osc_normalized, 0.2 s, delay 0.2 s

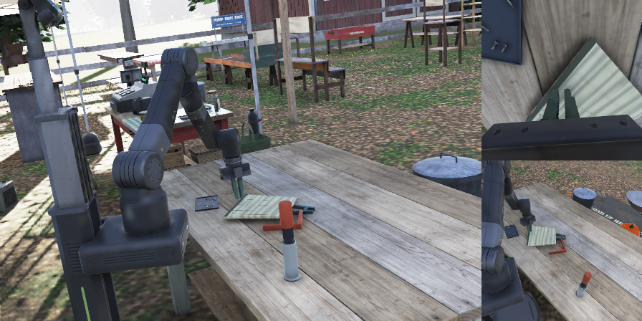R 339 402 53, 5 -13 -99, 94 34 0, 9. Base. Camera 412 -1543 740, -3 96 -27, 99 -1 -11

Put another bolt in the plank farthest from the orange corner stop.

[-0.156, 0.143, -0.005, -0.178, -0.088, 0.133, 0.83, 0.000, 0.000, 0.000]
